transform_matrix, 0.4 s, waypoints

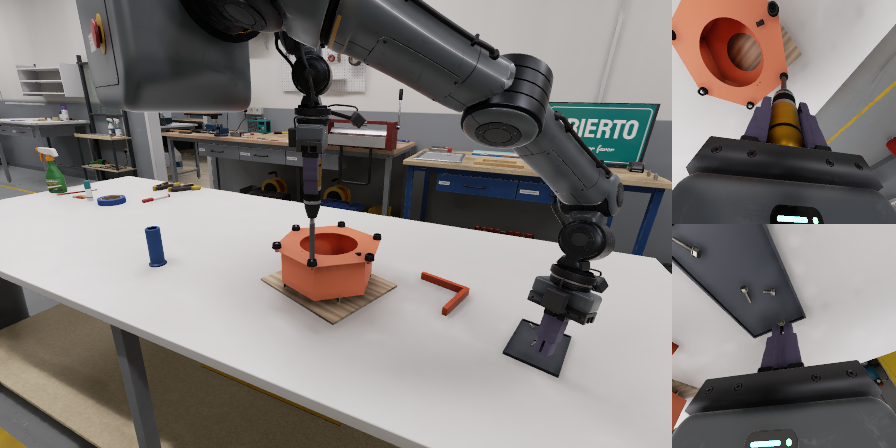R 461 -496 803, -26 2 -97, -11 -99 0, 3. L 231 -85 1059, 0 0 -100, -71 -71 0, 35. Base. Camera -178 -644 1221, 61 72 -33, 77 -64 2
right matrix: 0.960 -0.110 -0.258 0.461 -0.108 -0.994 0.025 -0.496 -0.259 0.004 -0.966 0.803; gripper: 0.003
left matrix: 0.706 -0.708 -0.003 0.231 -0.708 -0.706 0.000 -0.085 -0.002 0.002 -1.000 1.059; gripper: 0.035
base: 0.000 0.000 0.000

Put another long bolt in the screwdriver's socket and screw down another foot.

right matrix: 0.960 -0.110 -0.257 0.460 -0.107 -0.994 0.025 -0.496 -0.259 0.004 -0.966 0.803; gripper: 0.000
left matrix: 0.706 -0.708 -0.003 0.232 -0.708 -0.706 -0.001 -0.088 -0.002 0.003 -1.000 1.059; gripper: 0.000
